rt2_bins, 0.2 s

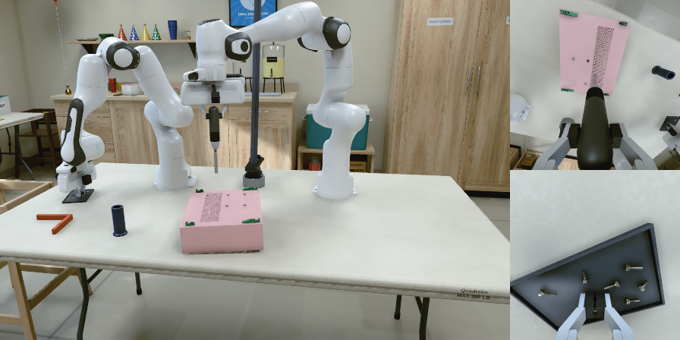R 241 -709 15, 0 0 -100, -99 10 0, 2. L 480 -40 401, 0 0 -100, 34 -94 0, 33. Camera 1748 316 617, -94 -17 -29, -17 99 -1

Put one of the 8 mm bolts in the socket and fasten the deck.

0 128 128 128 128 128 128 224 128 128 128 128 128 128 254
